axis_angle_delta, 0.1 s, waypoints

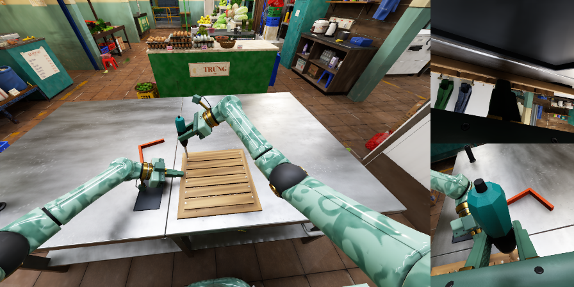R 603 79 185, 3 85 -53, 100 -3 -1, 32. L 526 107 30, 15 -86 -50, 99 17 0, 0. Base. Head -6 45. Camera 170 -8 561, 70 -7 -71, -10 -100 0

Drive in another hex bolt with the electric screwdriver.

right position: -2.7 0.1 -0.1; rotation: 0.60 0.43 0.67 0.3; gripper: 2.4
left position: -0.1 0.0 -0.3; rotation: 0.97 0.10 -0.22 0.5
base: 0.0 0.0 0.0
head: 0.3 0.0
